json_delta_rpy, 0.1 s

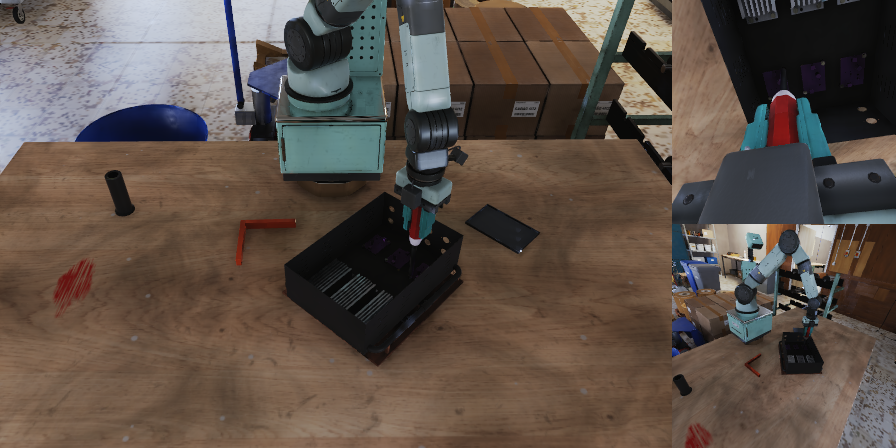R 389 168 170, 0 0 -100, -69 -73 0, 27. Camera 1176 1 897, -74 1 -67, 1 100 0

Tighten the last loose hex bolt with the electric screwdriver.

{"arm": {"position": {"x": 0.0, "y": 0.3, "z": 0.8}, "grip": 0.00}}
